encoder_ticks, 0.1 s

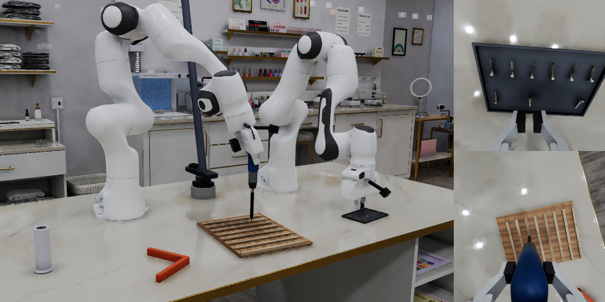R joints 19 -11 19 151 34 26 -61, 427 -69 234, 10 33 -94, 94 -33 -1, 34. L joints -10 21 6 149 -13 11 -161, 488 369 32, 0 0 -100, 19 -98 0, 9. Camera 1574 -923 509, -82 54 -17, 55 84 1
2267,1927,2268,3765,2431,2340,1357,34,1933,2285,2120,3738,1902,2170,219,9

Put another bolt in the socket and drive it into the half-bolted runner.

2269,1936,2268,3764,2435,2332,1352,0,1935,2298,2116,3731,1895,2165,217,10
